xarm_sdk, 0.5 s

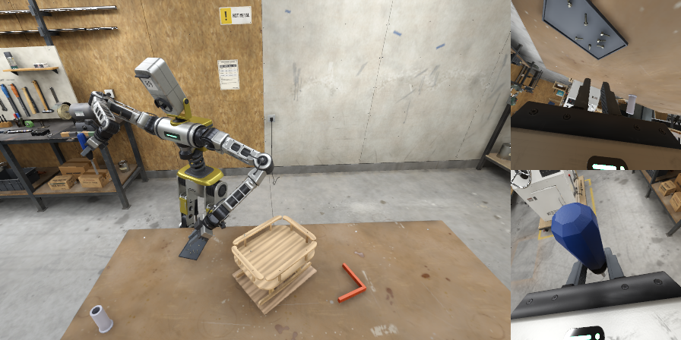R 403 -305 437, 43 -67 -60, -84 -54 0, 32. L 366 302 106, 45 -58 -68, 71 69 -12, 20. Base. Camera 880 1003 944, -72 -47 -51, -52 85 -4
right.set_servo_cartesian([402.5, -304.7, 436.9, -179.9, -52.8, -57.4])
right.set_gripper_position(245)
left.set_servo_cartesian([365.9, 302.3, 105.9, -170.1, 46.0, 141.5])
left.set_gripper_position(158)
base.move(0.0, 0.0, 0.0)

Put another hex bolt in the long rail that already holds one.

right.set_servo_cartesian([402.2, -304.5, 438.6, -179.8, -52.9, -57.4])
right.set_gripper_position(169)
left.set_servo_cartesian([358.7, 259.5, 44.4, -180.3, 55.5, 134.7])
